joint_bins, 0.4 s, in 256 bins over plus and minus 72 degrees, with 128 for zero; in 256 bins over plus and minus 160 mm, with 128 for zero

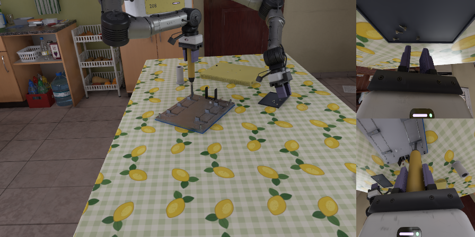R joints 71 21 -93 122 70 -92 -10, 346 -13 212, 0 0 -100, -93 -37 0, 31. L joints 61 46 -97 83 44 -48 -110, 585 325 42, 42 8 -90, -18 98 0, 24. Torso joints 407. Base. Camera 1434 -613 571, -80 38 -47, 46 89 -6

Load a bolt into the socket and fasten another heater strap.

128 128 128 128 127 128 128 0 127 128 128 127 128 129 127 20 128 128 128 128
